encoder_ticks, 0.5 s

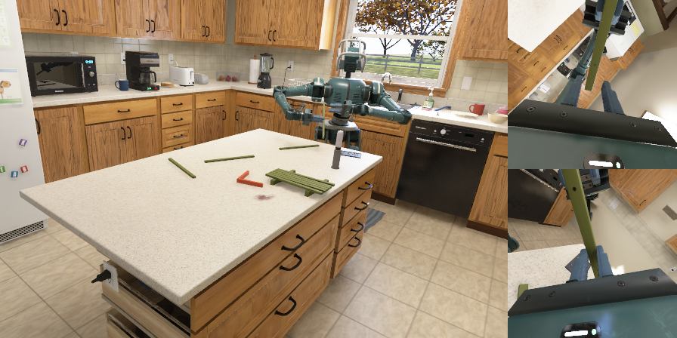R joints 83 61 -102 84 1 68 16, 477 -188 197, -3 100 -8, 57 8 82, 17. L joints 66 31 -77 113 -55 14 -108, 382 -126 263, 0 -100 0, 58 0 82, 36. Torso joints 321. Base. Camera 2721 -383 630, -93 -9 -34, -12 99 6
2991,2742,883,3004,2062,2819,2234,17,2796,2395,1176,3334,1420,2208,819,36,321,0,0,2048

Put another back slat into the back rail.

2991,2742,883,3004,2062,2819,2234,0,2837,2335,1130,3299,1400,2162,853,36,321,0,0,2048
